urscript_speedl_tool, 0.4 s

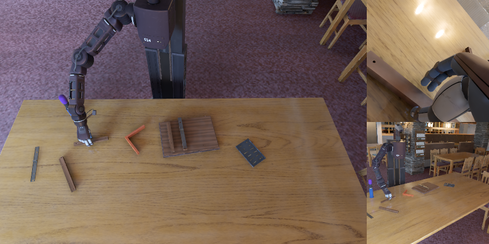R -504 1158 587, 1 100 0, 23 0 -97, 32, tips 13 17 105, 20 62 105, 5 62 105, -8 33 55, -18 33 50. Base. Camera 1180, 1 85 52, 100 -2 0

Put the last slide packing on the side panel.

speedl(in_tool([0.001, -0.001, 0.015, 0.00, 0.00, 0.00]), a=5)
rq_move(154)
set_thumb([0.000, 0.000, 0.000])
set_index([0.000, 0.000, 0.000])
set_middle([0.000, 0.000, 0.000])
set_ring([0.000, 0.000, 0.000])
set_little([0.000, 0.000, 0.000])
set_base([0.000, 0.000, 0.000])
